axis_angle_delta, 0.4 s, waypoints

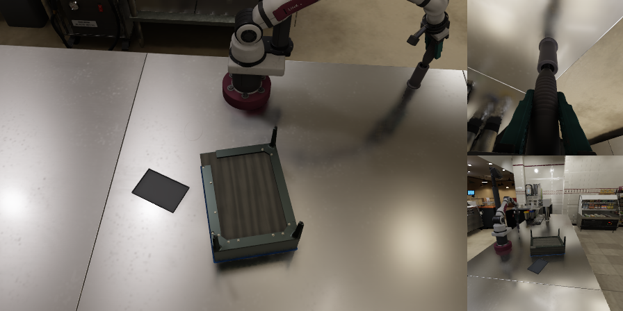R -85 606 157, -21 37 -91, -86 -50 0, 32. Camera 981 36 1108, -54 -5 -84, -8 100 0

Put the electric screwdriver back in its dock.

position: -0.1 0.0 -0.2; rotation: -0.24 -0.48 -0.84 0.1; gripper: 0.0
